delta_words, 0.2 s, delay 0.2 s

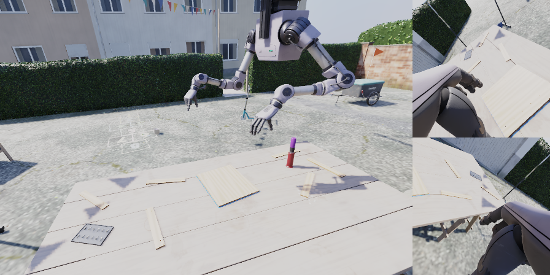R -130 386 1444, 0 100 0, -61 0 -79, 72, tips 15 -12 123, 26 105 125, 5 44 74, -11 40 66, -27 37 59. L 282 391 940, 0 100 0, 96 0 27, 96, tips 15 12 123, 26 -105 124, 5 -106 125, -16 -106 122, -40 -102 103. Base. Camera 734, -2 41 91, 100 5 0

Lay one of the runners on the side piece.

R left 1 near 1 tipaway 0 close 1t500500500i500499500m500500501r500500500l500500500 L right 0 B546510579
